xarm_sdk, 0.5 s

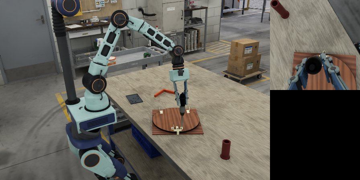R 455 -223 966, -7 -31 -95, -98 21 0, 30. Base. Camera -314 -1274 1635, 38 83 -41, 90 -44 -6
arm.set_servo_cartesian([454.7, -222.8, 965.6, 180.0, -18.4, -102.1])
arm.set_gripper_position(188)
base.move(0.0, 0.0, 0.0)

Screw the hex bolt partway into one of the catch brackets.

arm.set_servo_cartesian([456.1, -214.2, 955.5, 180.0, -18.4, -102.1])
arm.set_gripper_position(96)
